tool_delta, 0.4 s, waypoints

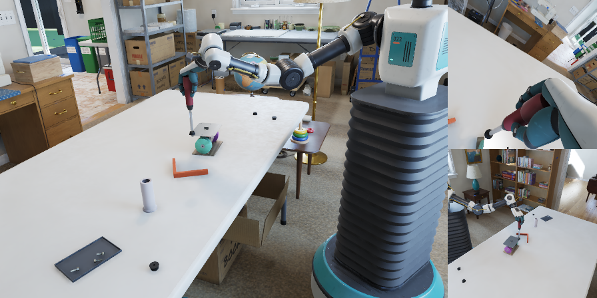R -154 409 1392, -7 100 3, -78 -7 63, 23, tips 16 30 123, 23 67 125, 7 69 125, -10 43 56, -22 42 51. Base. Camera 682, -2 43 90, 100 4 0

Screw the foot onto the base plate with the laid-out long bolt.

R499500504500500500485t501517495i499492498m499491497r500500500l501499501 B500500500
